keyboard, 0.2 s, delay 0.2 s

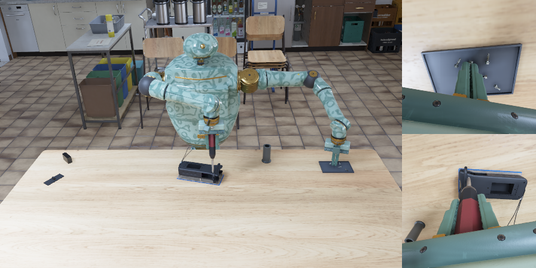R 15 874 1468, 0 100 3, -100 0 2, 30. L 616 1060 1578, 0 100 0, 93 0 -37, 2. Base. Camera 1078, -2 48 87, 100 4 0

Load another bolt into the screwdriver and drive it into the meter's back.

R> x30 L> a12 r18 s2 e6 j2 x1
